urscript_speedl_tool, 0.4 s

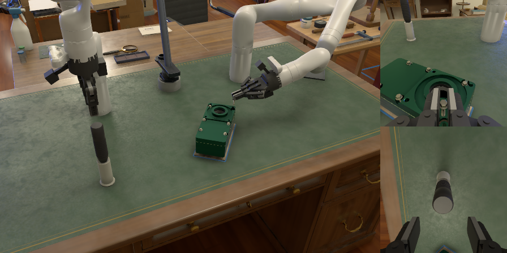R -267 527 805, 0 100 0, -40 0 92, 54. L 178 679 1096, -92 32 -23, -24 0 97, 8. Camera 829, 0 60 80, 100 0 0

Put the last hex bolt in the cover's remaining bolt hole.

speedl(in_tool([0.000, 0.000, 0.000, 0.00, 0.00, 0.00]), a=5) # right
rq_move(93) # right
speedl(in_tool([-0.024, 0.000, 0.008, -0.01, -0.01, -0.02]), a=5) # left
rq_move(235) # left
